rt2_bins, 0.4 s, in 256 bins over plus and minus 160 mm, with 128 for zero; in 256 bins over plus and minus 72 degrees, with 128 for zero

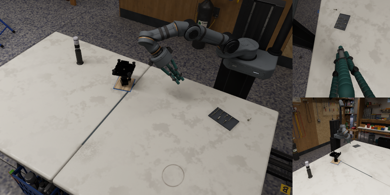R 481 -263 182, -16 64 -75, 75 57 32, 20. Base. Camera 1524 28 1098, -64 -30 -71, -46 89 4

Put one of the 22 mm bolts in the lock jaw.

0 124 151 125 123 123 135 215 128 128 128
